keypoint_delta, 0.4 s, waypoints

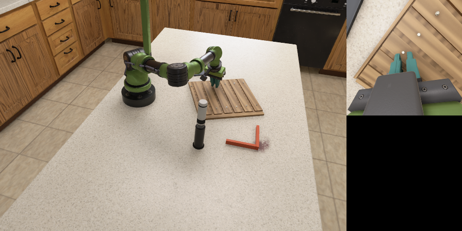R 228 739 1103, 17 95 27, 84 0 -54, 14. Camera 772, 1 66 75, 100 -1 0

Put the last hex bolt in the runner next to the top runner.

R493473520507503487500503477
